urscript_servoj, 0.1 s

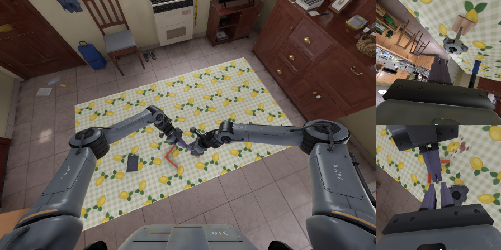R joints 70 34 -111 106 -34 -11 -89, 365 -17 234, -1 50 -86, 86 -44 -26, 16. L joints 57 22 -92 67 -63 28 21, 377 20 210, -49 -60 -64, 86 -43 -25, 2. Torso joints 717. Base. Head 0 69. Camera 216 0 984, 36 0 -93, 0 -100 0
servoj([1.2266, 0.5905, -1.9458, 1.8544, -0.5888, -0.1948, -1.5556]) # right
rq_move(211) # right
servoj([0.9999, 0.3864, -1.6052, 1.1739, -1.0940, 0.4931, 0.3586]) # left
rq_move(250) # left
set_torso([0.717])
set_base([0.000, 0.000, 0.0000])
set_head([-0.0004, 1.2000])

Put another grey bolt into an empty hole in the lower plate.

servoj([1.2102, 0.5703, -1.9471, 1.8200, -0.5766, -0.1759, -1.5717]) # right
servoj([1.0000, 0.3857, -1.6051, 1.1731, -1.0937, 0.4936, 0.3584]) # left
rq_move(255) # left
set_base([0.000, 0.000, 0.0003])
set_head([-0.0023, 1.2000])
